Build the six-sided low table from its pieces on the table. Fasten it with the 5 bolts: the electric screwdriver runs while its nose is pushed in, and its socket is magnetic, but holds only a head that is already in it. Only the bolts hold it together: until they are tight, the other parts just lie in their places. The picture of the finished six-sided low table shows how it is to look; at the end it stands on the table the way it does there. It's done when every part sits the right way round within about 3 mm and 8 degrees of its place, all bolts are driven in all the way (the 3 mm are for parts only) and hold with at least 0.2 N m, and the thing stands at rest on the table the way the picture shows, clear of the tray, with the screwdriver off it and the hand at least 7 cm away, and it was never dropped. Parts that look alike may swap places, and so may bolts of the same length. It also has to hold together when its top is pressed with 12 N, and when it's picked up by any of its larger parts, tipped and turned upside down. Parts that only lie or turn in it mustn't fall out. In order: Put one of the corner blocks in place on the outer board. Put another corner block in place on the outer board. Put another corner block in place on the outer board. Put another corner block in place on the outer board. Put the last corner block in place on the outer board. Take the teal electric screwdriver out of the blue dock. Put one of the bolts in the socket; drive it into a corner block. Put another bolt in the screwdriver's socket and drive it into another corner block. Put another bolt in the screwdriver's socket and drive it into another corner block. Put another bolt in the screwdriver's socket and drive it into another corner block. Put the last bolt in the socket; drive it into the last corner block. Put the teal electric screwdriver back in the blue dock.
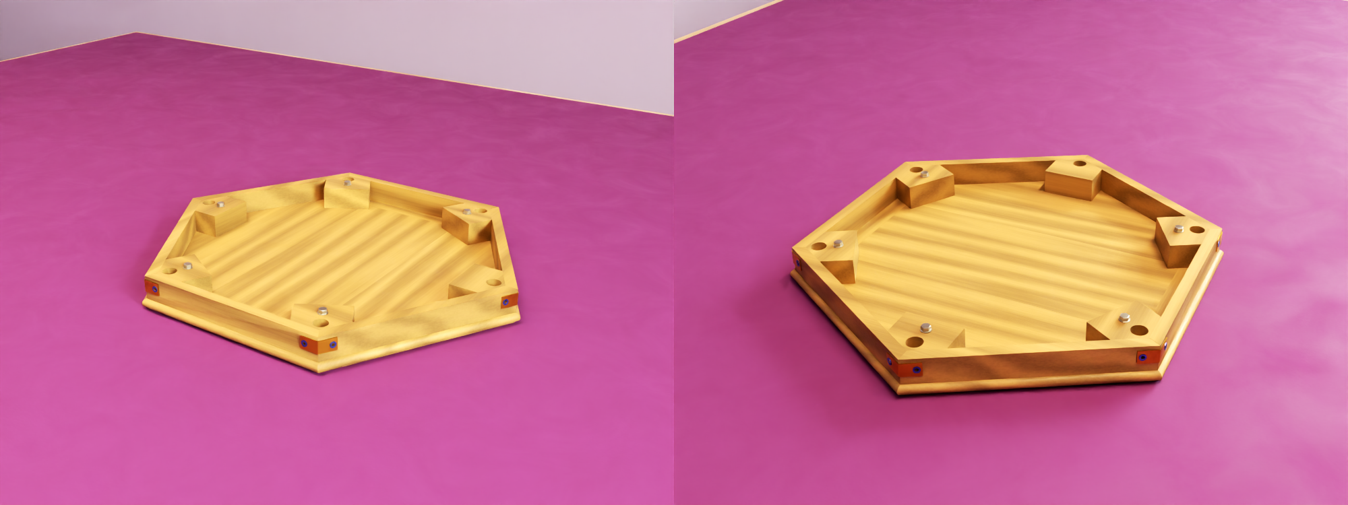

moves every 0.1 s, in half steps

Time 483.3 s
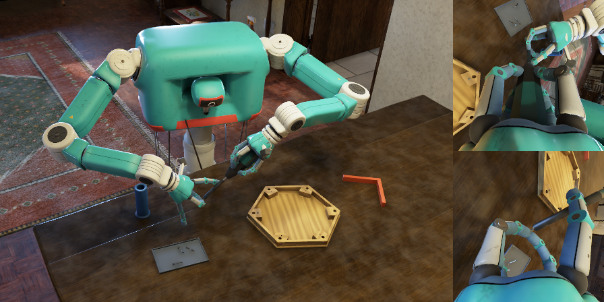C536 R486754530568571520542484411000t500494610i575500622m500506610r415500617e383715547 L512726539433571480447435446026t500520621i519500622m500480622r480500622e603698595

Li460497467r541497465
Li460497467r541497465
Li460497467r541497465
Li460497467r541497465
Li460497467r541497465
Li460497467r541497465
Li460497467r541497465
Li460497467r541497465
Li460497467r541497465
Li460497467r541497465
Li460497467r541497465
Li460497467r541497465
Li460497467r541497465
Li460497467r541497465
Li460497467r541497465
Li460497467r541497465
Li460497467r541497465
Li460497467r541497465
Li460497467r541497465
Li460497467r541497465
Li460497467r541497465
Li460497467r541497465
Li460497467r541497465
Li460497467r541497465
Li460497467r541497465
Li460497467r541497465
Li460497467r541497465
Li460497467r541497465
Rm500491493 Li460497467r541497465
Li460497467r541497465
Li460497467r541497465
Li460497467r541497465
Li460497467r541497465
Li460497467r541497465
Li460497467r541497465
Li460497467r541497465
Li460497467r541497465
Li460497467r541497465
Li460497467r541497465
Li460497467r541497465
Li460497467r541497465
Li460497467r541497465
Li460497467r541497465
Li460497467r541497465
Li460497467r541497465
Li460497467r541497465
Li460497467r541497465
Li460497467r541497465
Li460497467r541497465
Li460497467r541497465
Li460497467r541497465
Li460497467r541497465
Li460497467r541497465
Li460497467r541497465
Li460497467r541497465
Li460497467r541497465
Li460497467r541497465
Li460497467r541497465
Li460497467r541497465
Li460497467r541497465
Rt500505497 Li460497467r541497465
Li460497467r541497465
Li460497467r541497465
Li460497467r541497465
Li460497467r541497465
Li460497467r541497465
Li460497467r541497465
Li460497467r541497465
Li460497467r541497465
Li460497467r541497465
Li460497467r541497465
Li460497467r541497465
Li460497467r541497465
Li460497467r541497465
Li460497467r541497465
Li460497467r541497465
Li460497467r541497465
Li460497467r541497465
Li460497467r541497465
Li460497467r541497465
Li460497467r541497465
Li460497467r541497465
Li460497467r541497465
Li460497467r541497465
Li460497467r541497465
Li460497467r541497465
Li460497467r541497465
Li460497467r541497465
Li460497467r541497465
Li460497467r541497465
Li460497467r541497465
Li460497467r541497465
Li460497467r541497465
Li460497467r541497465
Li460497467r541497465
Li460497467r541497465
Li460497467r541497465
Li460497467r541497465
Li460497467r541497465
Li460497467r541497465
Li460497467r541497465
Li460497467r541497465
Li460497467r541497465
Li460497467r541497465
Li460497467r541497465
Li460497467r541497465
Li460497467r541497465
Li460497467r541497465
Li460497467r541497465
Li460497467r541497465
R499496502502502501500t500510492i503500499m500484485r499500499 Li460497467r541497465
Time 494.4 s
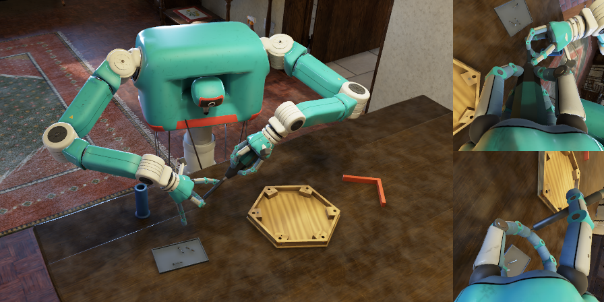C536 R486754530568571520542484411000t500495611i575500622m500506611r415500617e383715547 L512726539433571480446435446026t500520621i519500622m500480622r480500622e603698595

R499496502508506502500t500515485m500477474 L499496502i460497467r541497465
R497496503510510503500t500517483i501500499m500475470 Li460497467r541497465
R497498503510510503500t500518482i499500500m500474469r499500499 L498496501i460497467r541497465
R499498502508508502500 Li460497467r541497465
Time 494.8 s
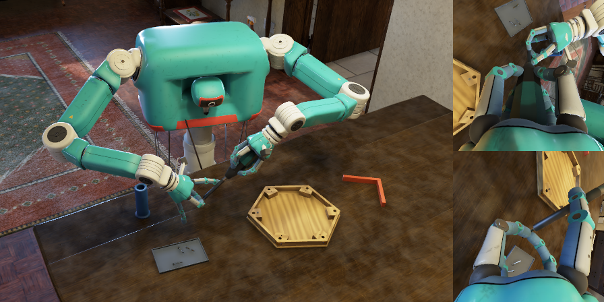C536 R486754530568571520538489408000t500495610i578500621m500506611r417500619e383715547 L512727538433571480447435446026t500520621i520500622m500480622r480500622e603698595

R500496500t500516483i498500501m500474471r497500498 Li460497467r541497465
R500496500t500508493i499500501m500485488r498500499 Li460497467r541497465
Rt500499500i500500501m500499500r499500499 Lt500472482i460497467r541497465
Rt500498500i499500500m500501500 Li460497467r541497465
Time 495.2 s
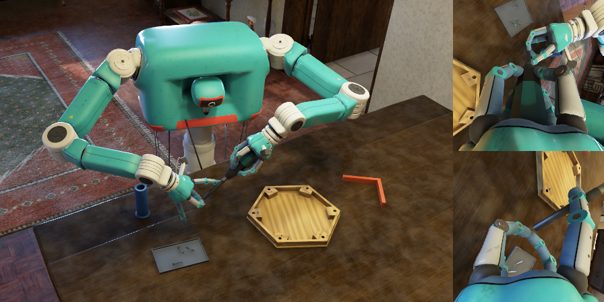C536 R486755531568571520537491408000t500495611i578500621m500506611r418500619e383715547 L512727538433571480446435446026t500520621i520500622m500480622r480500622e603698594

R501496498t500497499i500500499m500503499 Li460497467r541497465
Rt500496499i501500499m500504499r502500501 Li460497467r541497465
Rt500492500i505500498m500508499r497500498 Li460497467r541497465
Ri511500494m500508500r492500494 Li460497467r541497465
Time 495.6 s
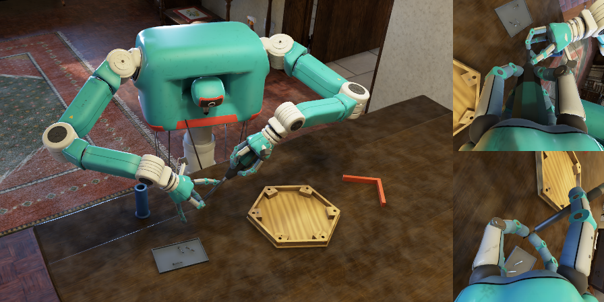C536 R486755530568571520536492407007t500490610i579500620m500511610r418500619e383715547 L512727538433571480447435446026t500520621i520500622m500480622r480500622e603698595

Rt500495501i510500494m500506501r489500492 Li460497467r541497465
Ri511500492m500502501r489500492 Li460497467r541497465
Ri514500489m500499500 Li460497467r541497465
R499496502498500499500i513500489m500499500r495500496 L503494505i460497467r541497465
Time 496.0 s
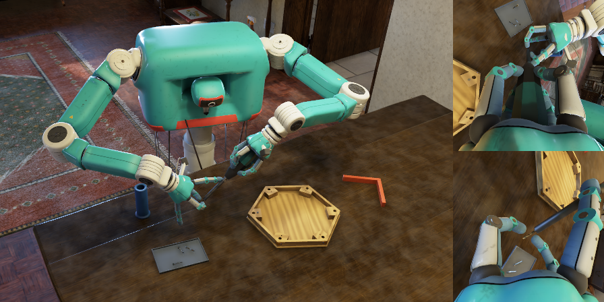C536 R486755530568571520536492407017t500486611i592500612m500516611r406500611e383715547 L512727538433571480447435446026t500520621i519500622m500480622r480500622e603698595

R500496500494496498500i511500490 L505490506i460497467r541497465
R500496500492492498500 L513482504i460497467r541497465
R499496502490488497500i498500502r499500499 L521472506i460497467r541497465
R499496502492490498500i496500504 L529464508i460497467r541497465
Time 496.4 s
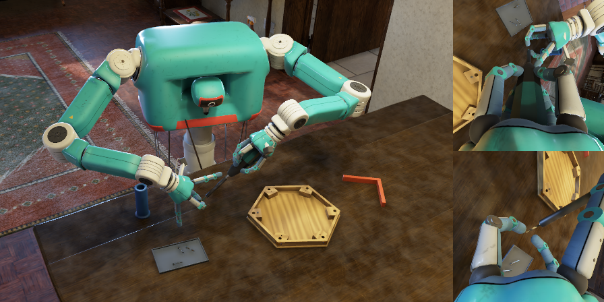C536 R486755530568571520541486410016t500485611i601500604m500515611r404500609e383715547 L515724539433571480447435446026t500520621i519500622m500480622r480500622e605697596

R499496502496496499500t500501500i495500505m500499500 L536456511i460497467r541497465
R482496497t500502499m500498499 L542452514i460497467r541497465
R455498491500502500500t500505497i498500502m500493496r503500503 L544450519501502498500i460497467r541497465
R444498484512518508500t500508495i496500503m500488492r505500504 L552460528501506490500i460497467r541497465
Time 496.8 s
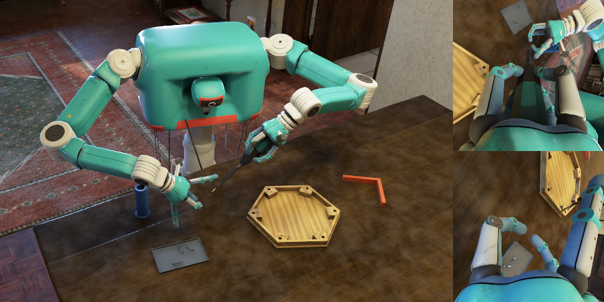C536 R482755528568571519542484411012t500487610i595500610m500513610r404500609e380714548 L524715542433572481446435447026t500520621i519500622m500480622r480500622e610692601

R451502482530540519500t500507495i494500505m500489492r505500504 L566478538501514475500i460497467r541497465
R471504479542558527500t500497502i502500498m500503503r498500498 L581494545499522466500i460497467r541497465
R491504483548566529500 L583502545501524463500i460497467r541497465
R501504484548568529500t500495504 L582506547502526459500i460497467r541497465
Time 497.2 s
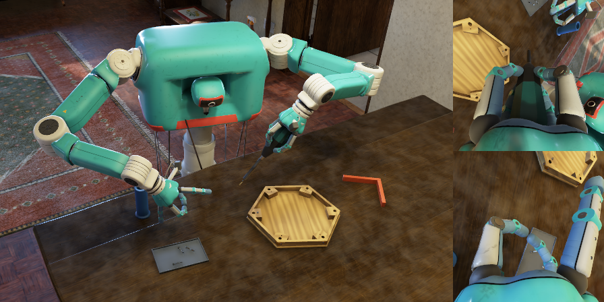C536 R475756524562577516504517401006t500489609i594500611m500509608r406500610e377710548 L540714551449585489426450456026t500520621i519500622m500480622r480500622e616684608

R505504483547568531500 L582506547502526457500i460497467r541497465
R505504485545572530500 L582508547502526457500i460497467r541497465
R504504487542574529500 L580512548500526458500i460497467r541497465
R504504485538576526500 L576512547502526459500i460497467r541497465
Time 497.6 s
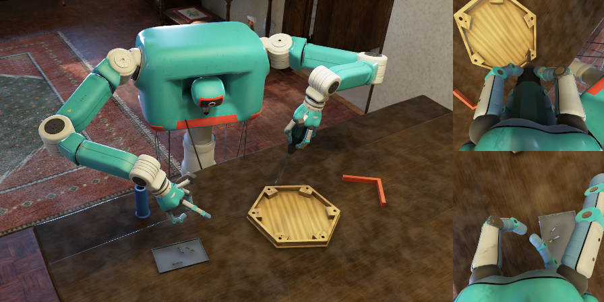C536 R476758520551585513449542425011t500487611i596500609m500512611r404500609e383707544 L559717561477597497407477472026t500520621i519500622m500480622r480500622e620678615

R505502485536578525500 L573510544501524461500i460497467r541497465
R505502485536578527500 L559518534501518469500i460497467r541497465
R505502485534578527500 L539532524502512480500i460497467r541497465
R505506485531580524500 L519536512501506490500i460497467r541497465
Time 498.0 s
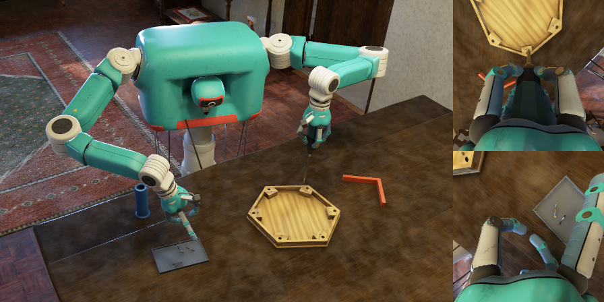C536 R477760516540591510411541480012t500487611i596500609m500512611r404500609e389704540 L572723569499600500401499486026t500520621i519500622m500480622r480500622e622676621

R505504485527582522500 L507532504i460497467r541497465
R506504487525584522500 L499520502i460497467r541497465
R504504487522584523500 Li460497467r541497465
R504504487519584522500 L499496502i460497467r541497465
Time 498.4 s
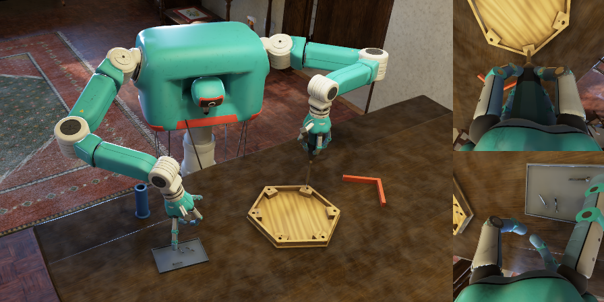C536 R477762513531595507411526537012t500487611i596500609m500512611r404500609e396704538 L573729569501600500401501487026t500520621i519500622m500480622r480500622e623679622

R505504485517586522500 Li460497467r541497465
R503504484515586519500e532492489 Li460497467r541497465
R503504484513586518500 Li460497467r541497465e500492500
R502504486509588517500 Li460497467r541497465
